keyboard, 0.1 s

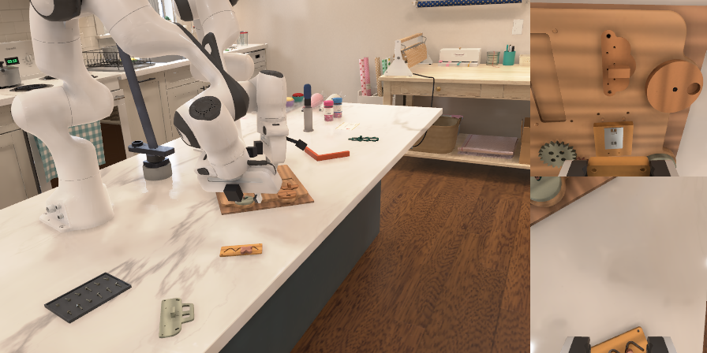R -70 449 1065, 23 89 38, 92 -8 -38, 39. L -8 475 1351, -6 99 -9, 20 -7 -98, 42. Camera 567, -2 35 94, 100 6 0

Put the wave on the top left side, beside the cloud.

R> a3 f6 s13 k5 q3 j1 L> f7 w1 i1 l1 x10
